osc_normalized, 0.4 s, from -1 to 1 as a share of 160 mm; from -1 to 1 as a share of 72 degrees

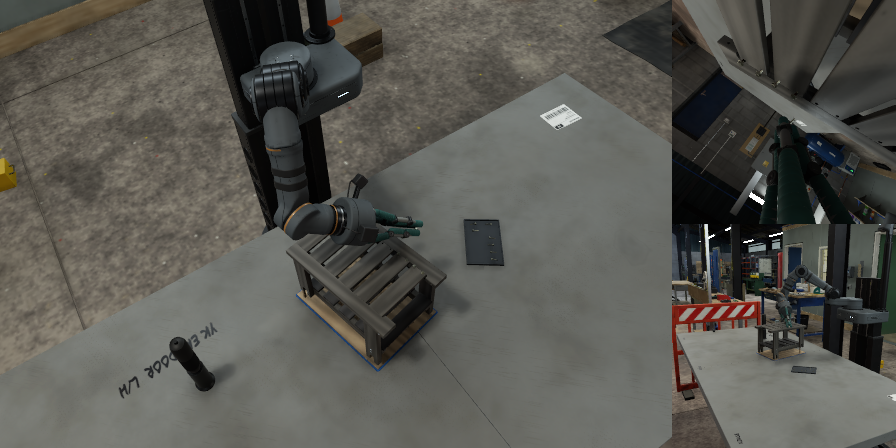R 604 10 237, 23 83 -51, -20 -47 -86, 9. Base. Camera 1176 -459 1242, -54 26 -80, 53 84 -8

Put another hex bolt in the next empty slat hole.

[-0.004, -0.374, 0.018, 0.163, -0.092, 0.019, 0.87, 0.000, 0.000, 0.000]
